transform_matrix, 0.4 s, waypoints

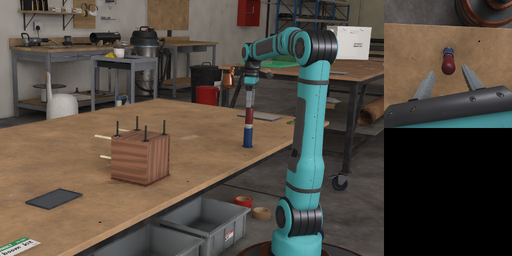R 447 -356 197, 0 0 -100, -27 96 0, 60. Base. Camera -509 1653 555, 52 -83 -21, -84 -54 3
matrix: -0.963 -0.269 0.005 0.447 -0.269 0.963 0.002 -0.356 -0.005 0.000 -1.000 0.197; gripper: 0.060
base: 0.000 0.000 0.000

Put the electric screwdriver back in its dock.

matrix: -0.963 -0.269 0.003 0.446 -0.269 0.963 0.003 -0.356 -0.003 0.002 -1.000 0.237
